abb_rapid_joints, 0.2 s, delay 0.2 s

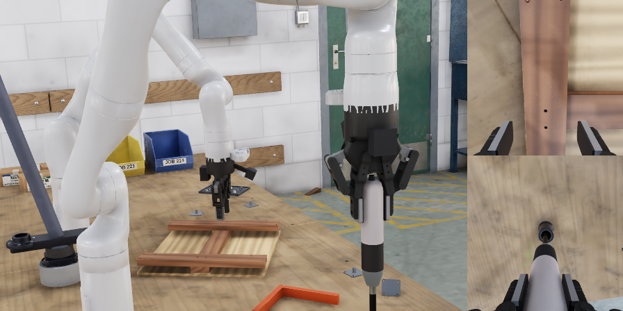R joints -66 32 -33 69 16 84 116, 401 -708 306, 0 0 -100, 98 -17 0, 32. L joints 23 36 -10 107 10 38 -9, 436 115 73, 0 1 -100, -50 -86 -1, 60. Camera -75 -1509 584, 31 93 -21, 94 -33 -5
T_ROB_R: MoveAbsJ [-66.1,31.7,-32.8,68.8,16.5,84.2,115.6], vmax, fine, tool0;
T_ROB_R: g_MoveTo 32.2;
T_ROB_L: MoveAbsJ [23.2,35.6,-9.7,106.9,9.9,38.4,-8.6], vmax, fine, tool0;
T_ROB_L: g_MoveTo 60.2;

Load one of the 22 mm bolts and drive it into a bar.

T_ROB_R: MoveAbsJ [-65.7,26.8,-36.3,74.6,13.1,85.1,110.3], vmax, fine, tool0;
T_ROB_R: g_MoveTo 22.4;
T_ROB_L: MoveAbsJ [15.0,32.4,-10.8,104.2,7.9,45.5,-1.4], vmax, fine, tool0;
T_ROB_L: g_MoveTo 20.2;
